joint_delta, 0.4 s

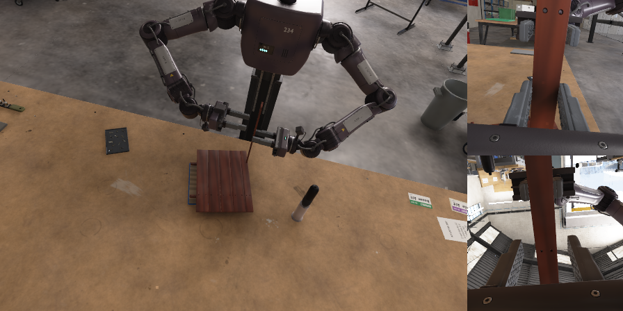R joints 51 62 -73 107 -12 46 57, 457 -43 309, 0 100 0, -100 0 0, 49. L joints 43 54 -70 100 -16 44 48, 457 11 254, 1 -100 0, -100 -1 0, 28. Torso joints 763. Base. Camera 1227 -8 1038, -64 -4 -77, -21 97 12

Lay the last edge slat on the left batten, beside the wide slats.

R507461497502487455499500 L500500500500500500500493 B500500500
